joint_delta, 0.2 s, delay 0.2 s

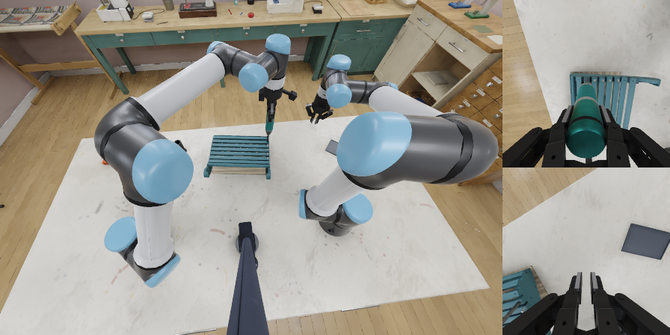R joints -15 -3 115 112 90 13, 518 -400 200, 1 0 -100, -46 -89 -1, 12. L joints 43 30 61 90 90 125, 486 -157 290, 0 0 -100, -99 14 -1, 39. Camera -94 -7 847, 49 -6 -87, -11 -99 0

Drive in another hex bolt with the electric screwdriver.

L500502503502501500490
